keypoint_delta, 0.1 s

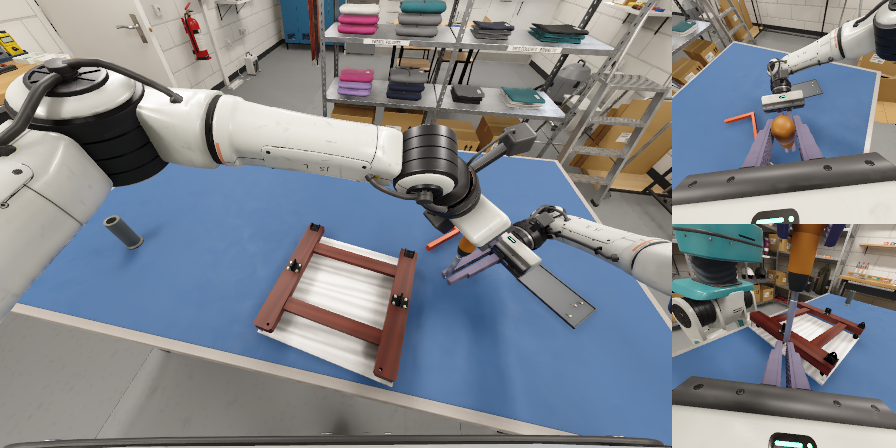R 259 490 272, -88 32 -36, -37 0 93, 8. L 263 328 276, 66 71 25, 36 0 -93, 35. Base. Camera 586, 0 75 66, 100 0 0

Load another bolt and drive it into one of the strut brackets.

R501500501503500491497500509 L500498499488500533512500467 B500500500
